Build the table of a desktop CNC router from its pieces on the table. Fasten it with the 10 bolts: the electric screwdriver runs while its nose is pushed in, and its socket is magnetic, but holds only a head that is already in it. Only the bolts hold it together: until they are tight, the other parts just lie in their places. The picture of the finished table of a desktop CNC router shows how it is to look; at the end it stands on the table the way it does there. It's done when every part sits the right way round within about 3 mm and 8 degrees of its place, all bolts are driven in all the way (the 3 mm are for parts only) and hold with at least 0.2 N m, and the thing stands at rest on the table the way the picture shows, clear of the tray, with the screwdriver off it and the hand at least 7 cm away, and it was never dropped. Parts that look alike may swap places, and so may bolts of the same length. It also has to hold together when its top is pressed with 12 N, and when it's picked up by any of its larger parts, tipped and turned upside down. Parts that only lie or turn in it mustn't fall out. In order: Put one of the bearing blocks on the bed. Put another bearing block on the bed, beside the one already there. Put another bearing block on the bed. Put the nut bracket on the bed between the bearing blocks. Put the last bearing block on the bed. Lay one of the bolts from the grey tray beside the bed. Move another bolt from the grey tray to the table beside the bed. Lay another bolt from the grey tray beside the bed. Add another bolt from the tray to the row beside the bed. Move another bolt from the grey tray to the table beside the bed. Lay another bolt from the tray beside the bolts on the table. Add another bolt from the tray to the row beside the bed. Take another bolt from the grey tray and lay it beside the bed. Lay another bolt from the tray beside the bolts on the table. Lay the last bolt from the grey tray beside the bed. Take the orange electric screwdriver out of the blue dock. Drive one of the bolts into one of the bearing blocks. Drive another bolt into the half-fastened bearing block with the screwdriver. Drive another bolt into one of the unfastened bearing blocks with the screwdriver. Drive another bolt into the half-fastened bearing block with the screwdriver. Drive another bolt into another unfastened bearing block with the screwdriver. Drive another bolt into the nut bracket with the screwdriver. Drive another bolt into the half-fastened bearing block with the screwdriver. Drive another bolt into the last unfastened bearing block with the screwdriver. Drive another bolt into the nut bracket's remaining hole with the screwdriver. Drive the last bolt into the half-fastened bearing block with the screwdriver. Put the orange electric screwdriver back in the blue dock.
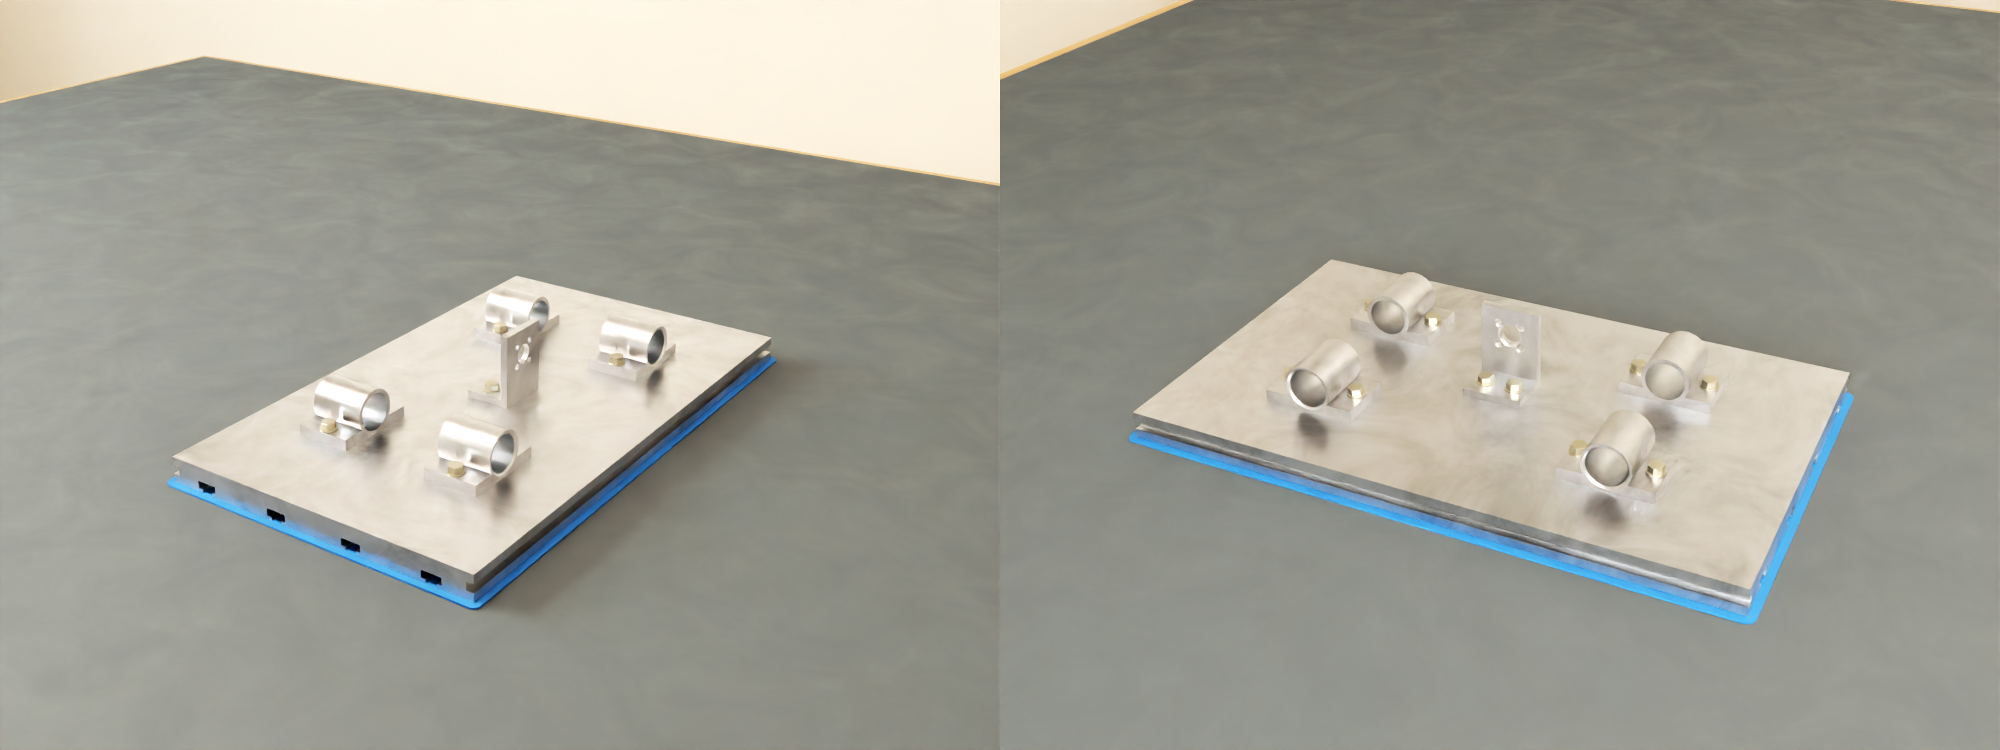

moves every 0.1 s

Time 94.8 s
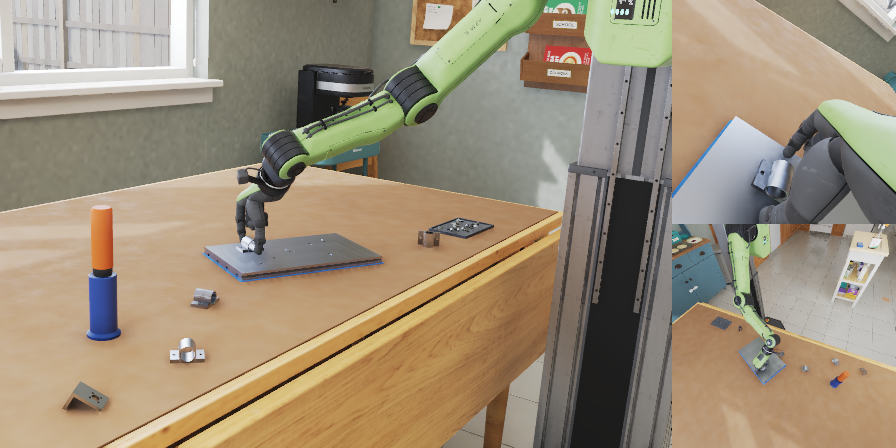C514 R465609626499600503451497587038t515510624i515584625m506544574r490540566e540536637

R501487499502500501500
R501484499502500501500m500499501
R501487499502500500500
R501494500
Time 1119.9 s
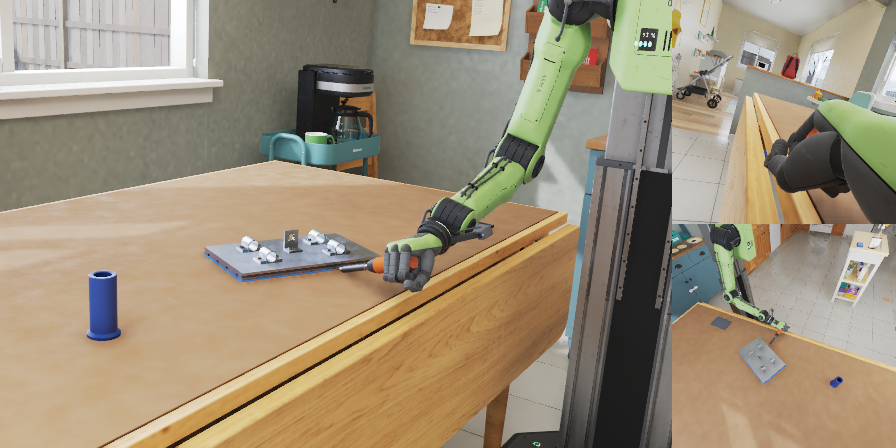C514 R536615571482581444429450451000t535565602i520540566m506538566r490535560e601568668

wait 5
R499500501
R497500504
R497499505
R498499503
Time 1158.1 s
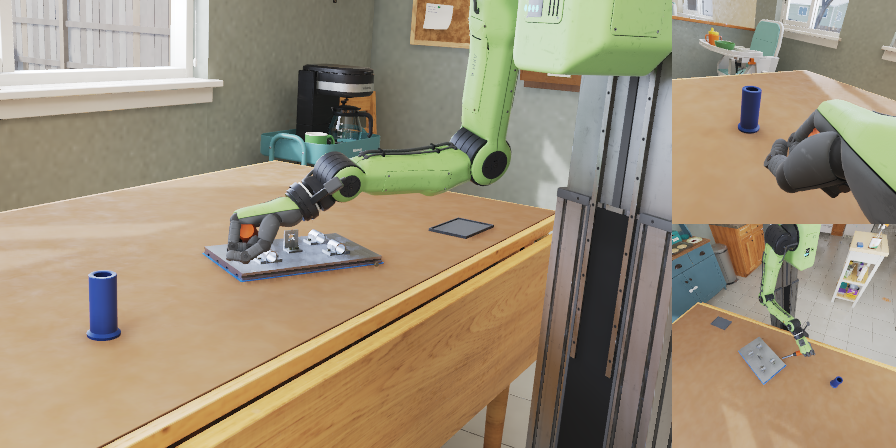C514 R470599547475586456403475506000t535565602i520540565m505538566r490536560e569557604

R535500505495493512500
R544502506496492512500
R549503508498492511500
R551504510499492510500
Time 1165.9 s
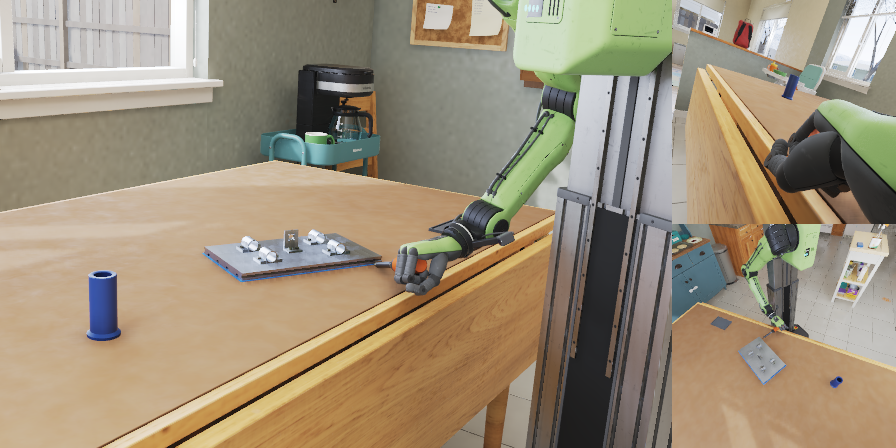C514 R539617574469585457415456473000t535565602i521540565m505538566r490536560e613531625

R500500501
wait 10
R500499499
Ri502507492
R500500500r498508494
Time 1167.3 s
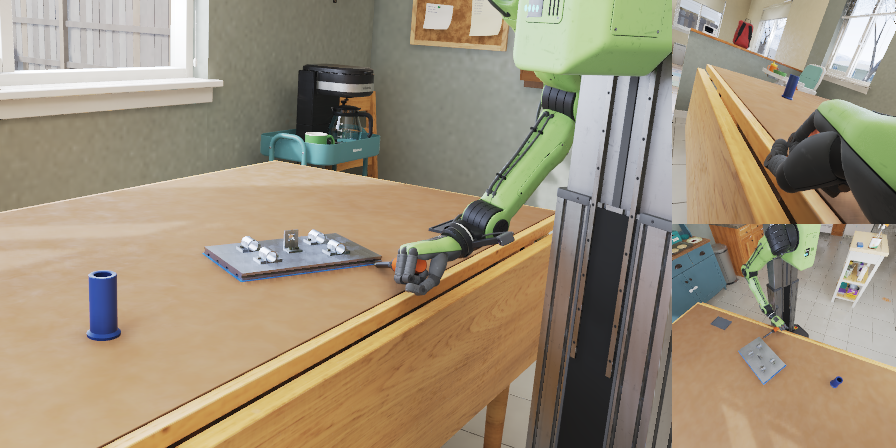C514 R539617574469585457415456473000t535565602i521540565m505538566r490536560e613531625

R499500501
hold
Rm501507493
Rr499508494
Ri500508492
hold
Rr500508495
hold
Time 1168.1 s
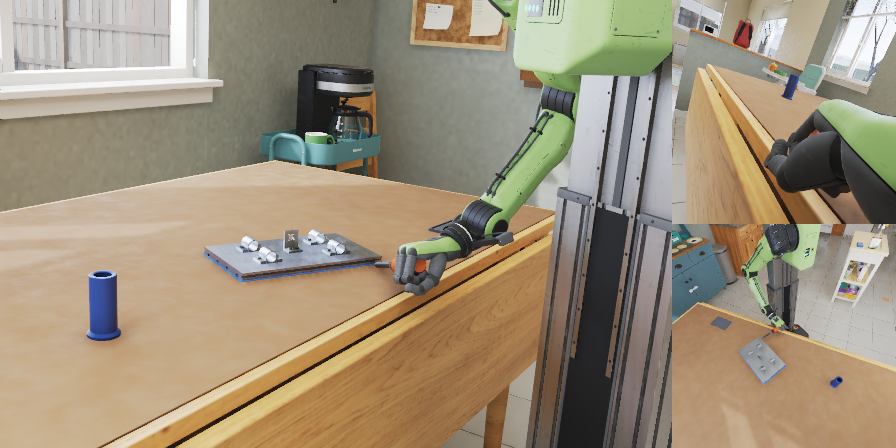C514 R538617574469585458415456473000t535565602i520540565m506538566r490536560e612532625

Rm500507493
hold
Rm499507493
hold
Rr499508494
R500499503
R500499505499499500500
R500499505
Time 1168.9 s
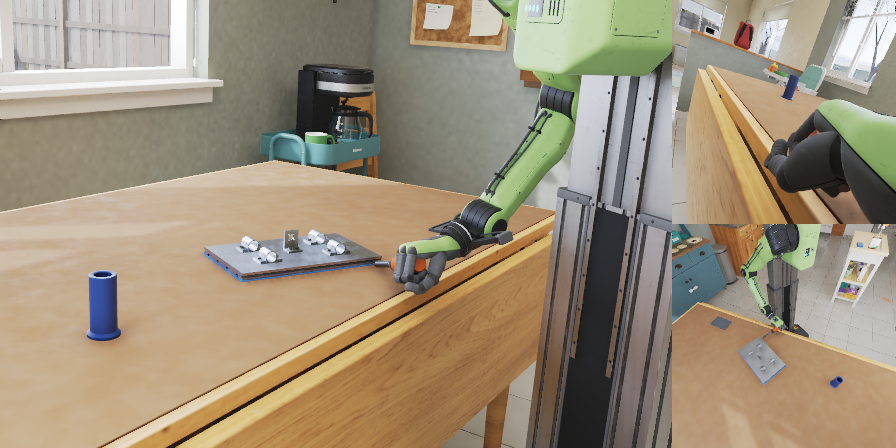C514 R538617575470585457415455472000t535565602i520540565m505538566r490536560e612531626

R500500503
R499501501502501497500i502507492
R497503500504501493500
R496503500504502491500
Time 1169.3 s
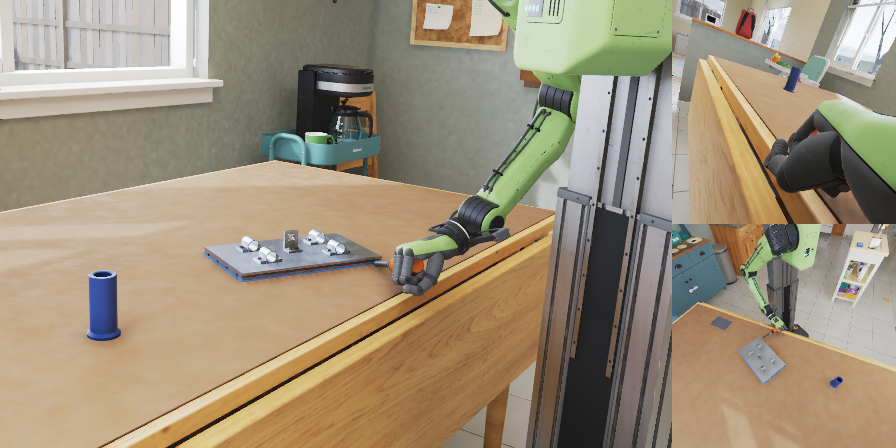C514 R538618576475588461412462471000t535565602i521540565m505538566r490536560e612531626

R496504500504503491500
R497502500503502494500
hold
R502498501498500502500i500508492
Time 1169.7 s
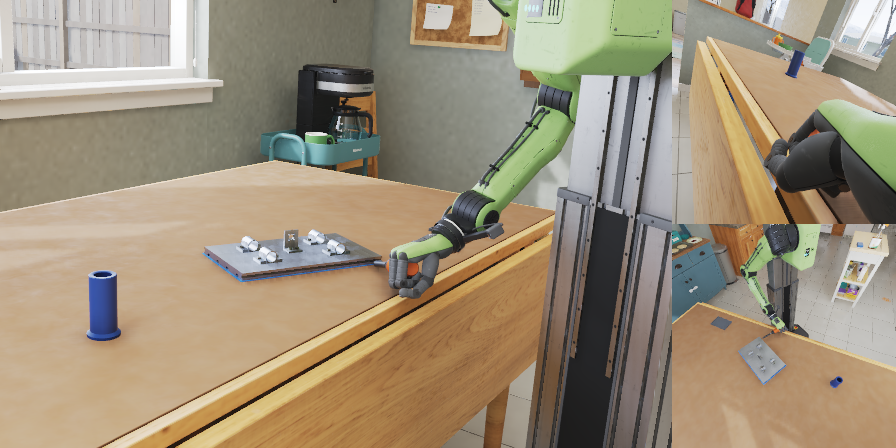C514 R537619576480591465409469472000t535565602i521540565m505538566r490536559e611531626

R504496501496499506500m500508494
R504495502495498509500
R504495502494498510500
R503496501495499509500
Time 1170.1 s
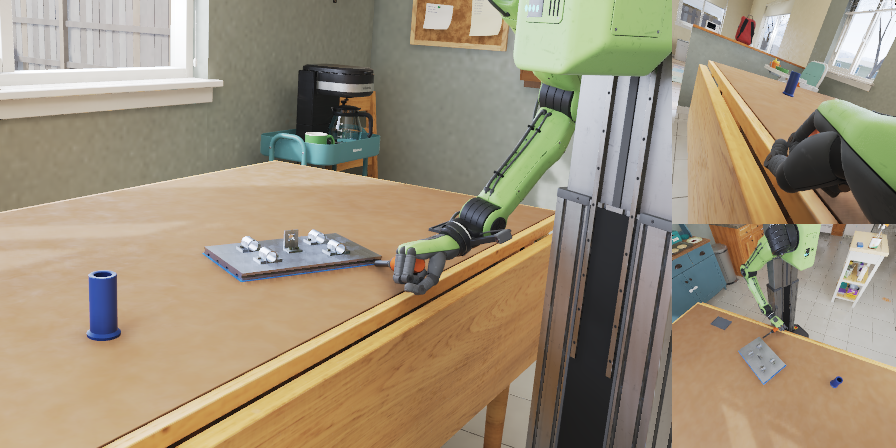C514 R539617576470585457415456472000t535565602i520540565m505539566r490536560e612531626

R502496501495499509500
R502497501495499509500
R503497501496499509500
R502497501497499506500
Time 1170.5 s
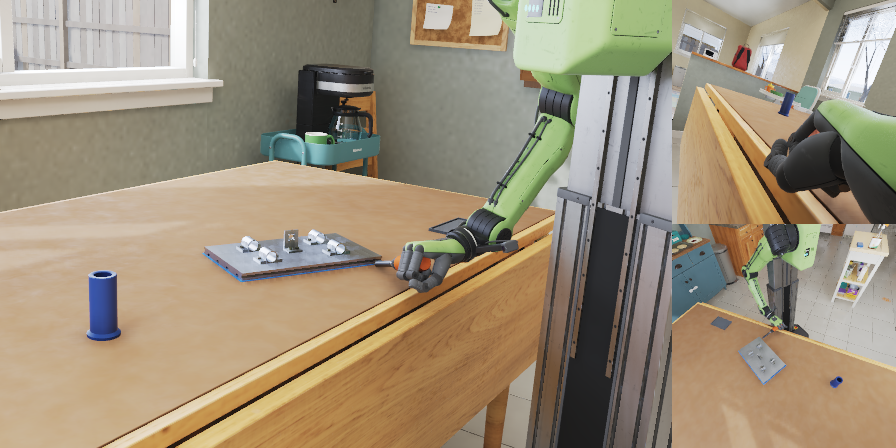C514 R539616576460578452422444474000t535565602i520540565m505539566r490536560e611533624

Rm501507493
R499501500501500497500
R498502500503501493500
R497502500504501491500
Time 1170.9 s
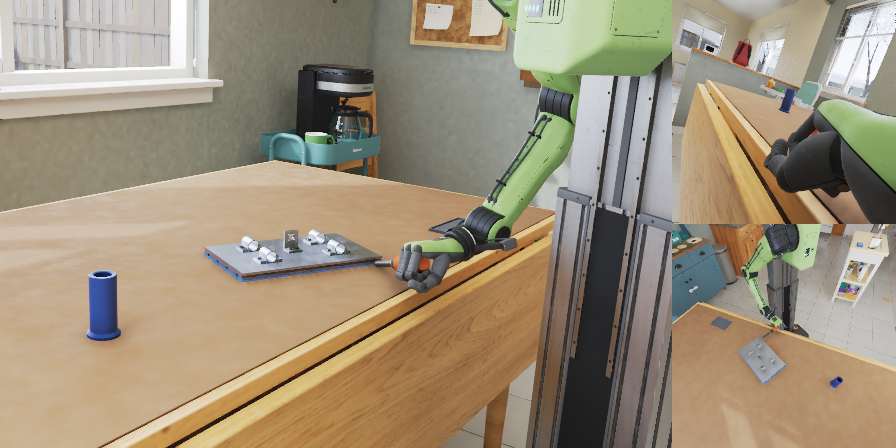C514 R539617576464581454419448473000t535565602i520540565m506538566r490536559e611532625

R497502500504501491500m500507493
R499501499502501493500i502507492r499508495
R500500497501501497500
R500498495m499507493
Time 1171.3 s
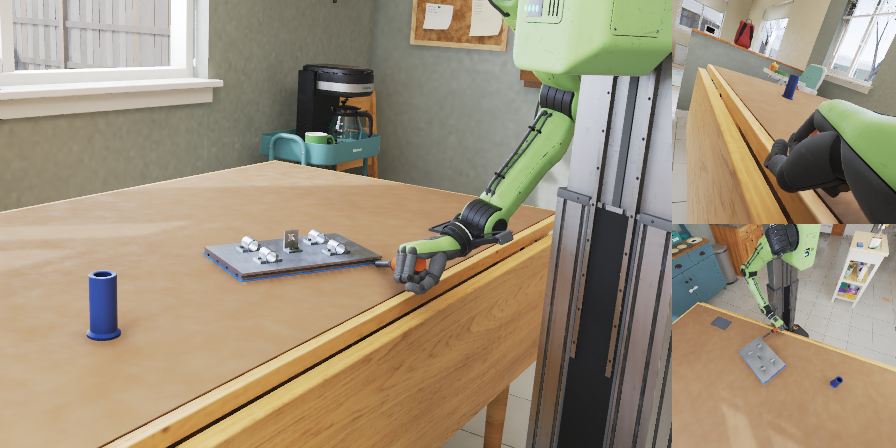C514 R539617575470585457415456472000t535565602i521540565m506538566r490536560e612531626

R500496493500501500500
R502494493
R503492493
R505492495i500508492
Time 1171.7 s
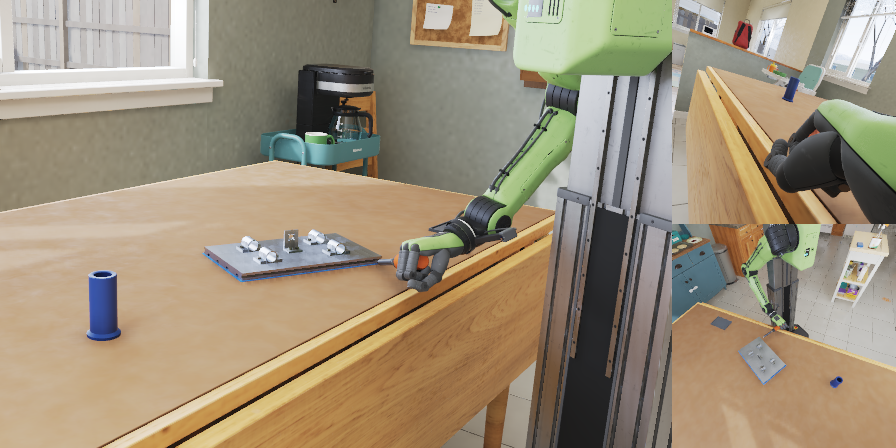C514 R539615572469585457414456474000t535565602i521540565m505538566r490536560e614530624

R506491496500500501500
R508491499
R508491500
R506495501501499500500
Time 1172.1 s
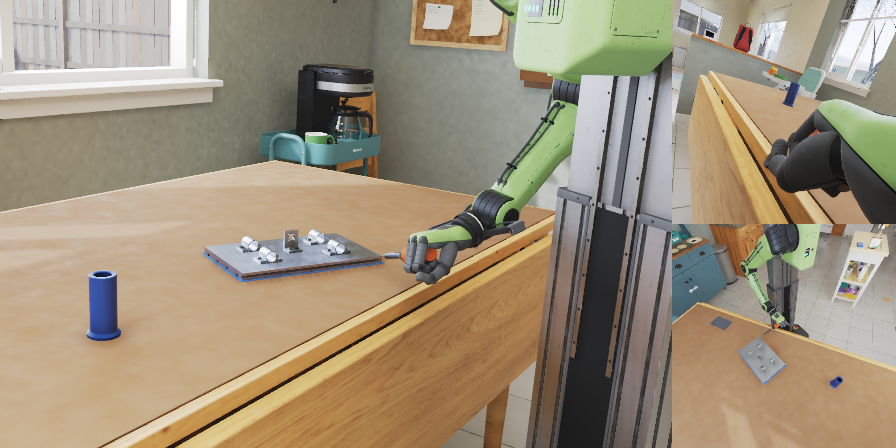C514 R543611572469585457415455473000t535565602i520540565m505538566r490536560e617527625

hold
R500499500
hold
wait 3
Rm500508493
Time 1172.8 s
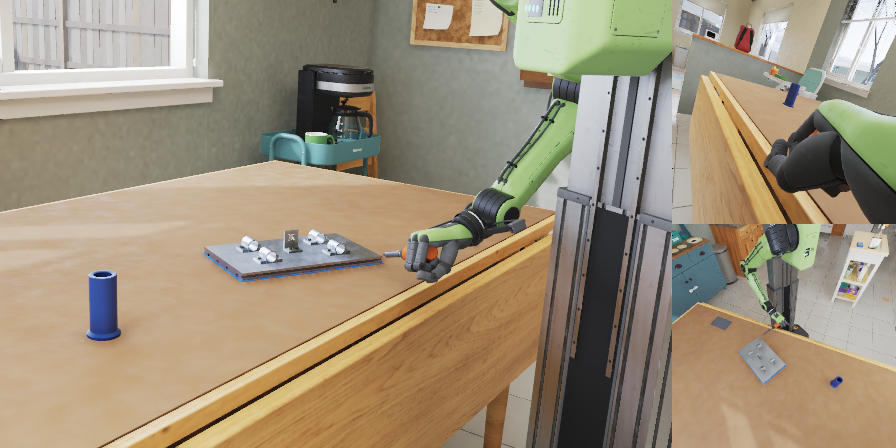C514 R543611573469585457415455473000t535565602i520540565m505538566r490536560e617527625

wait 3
Ri502507492r499508494
hold
hold
R499499498
R494496496500500501500
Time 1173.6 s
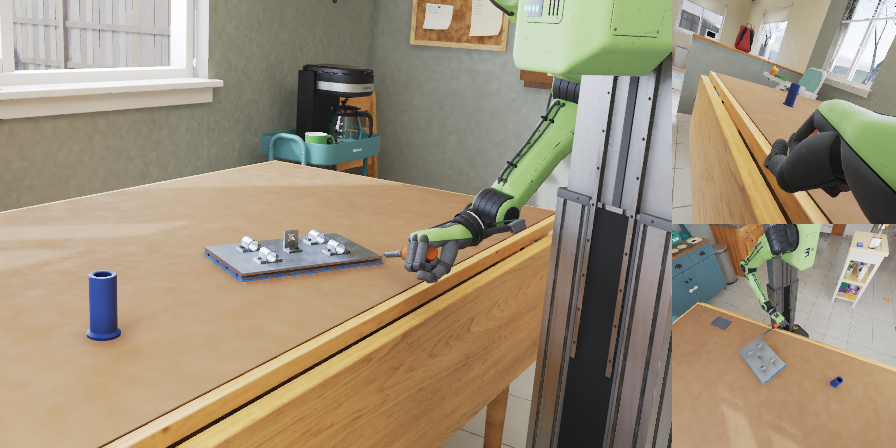C514 R542611573469585457415455473000t535565602i521540565m505538566r490536559e617527625

R487492494498500502500
R481489492497499503500i500508492
R476486490497499504500
R472482488496499505500m501508494
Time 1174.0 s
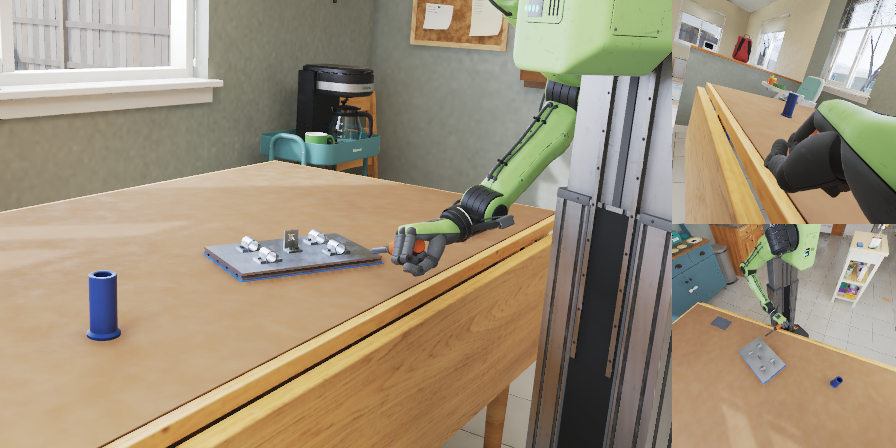C514 R535606569467581453417451474000t535565602i520540565m505538566r490536559e614529626

R470479486495499505500
R467474485495498506500
R466472484495498506500
R468471484494498506500
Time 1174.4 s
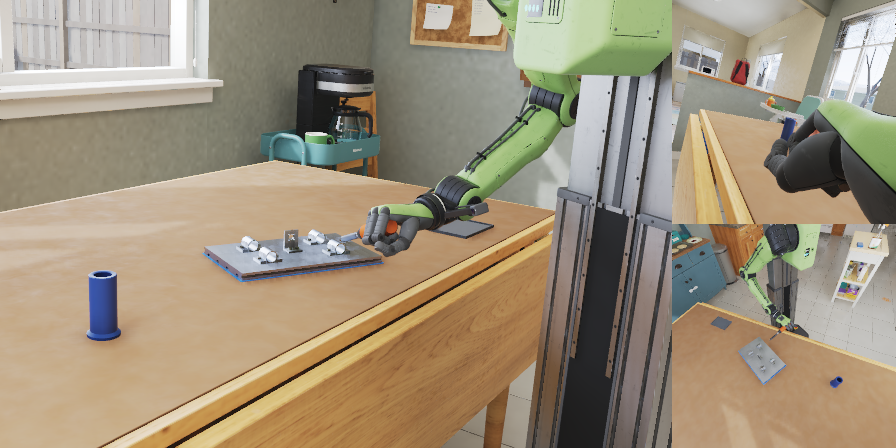C514 R521596562462574445422442476000t535565602i520540565m506538566r490536559e606533628

R472471485494498506500m499507493
R476473487495498505500
R480476489496498505500
R482479491497498505500
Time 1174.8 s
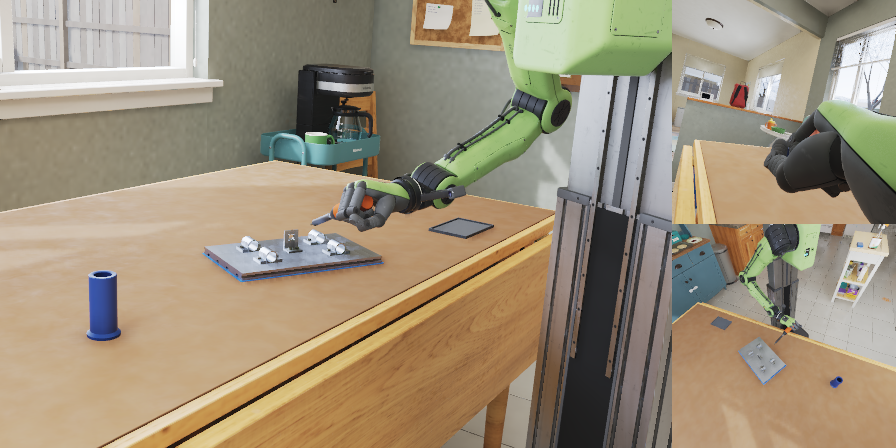C514 R510584556459566437427435479000t535565602i520540565m505538565r490536559e599536630

R484480491497498504500
R487483492497499503500i501508493
R490486493498499503500
R495492496r499508495
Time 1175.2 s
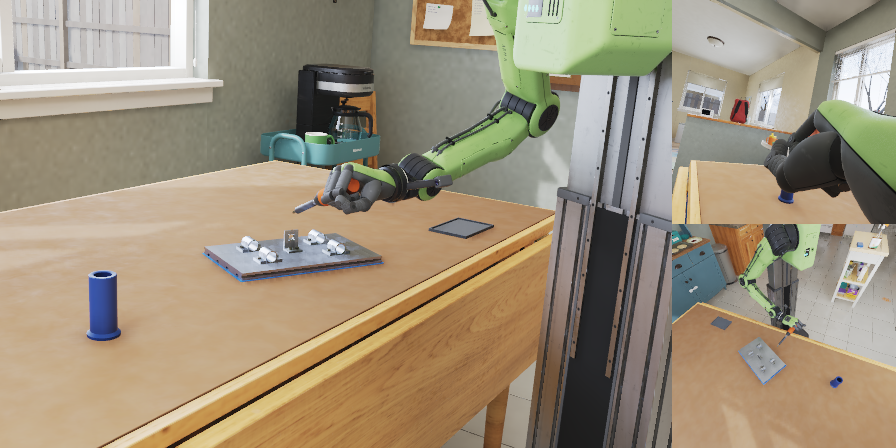C514 R504577552458561433431431480000t535565602i520540565m505538565r490536559e594538630

hold
hold
hold
hold
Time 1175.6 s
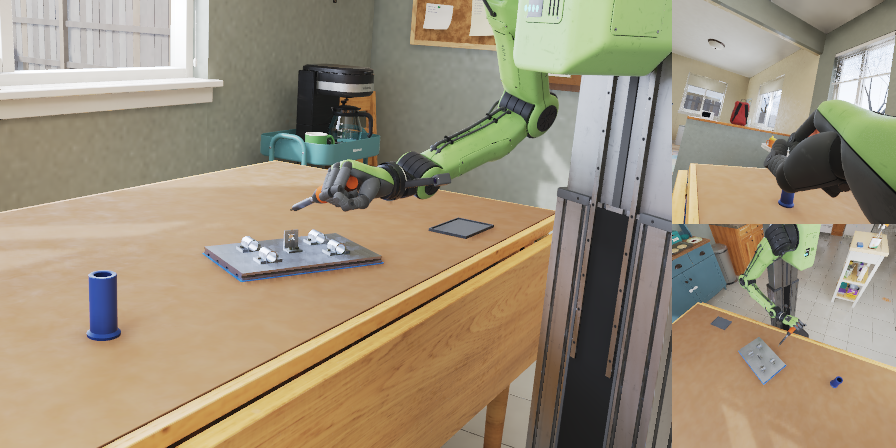C514 R504576552458560432431430480000t535565602i520540565m505538566r490536559e594538630

hold
B500500494
R501501500 B500500484
R502504501500501500500 B500500472
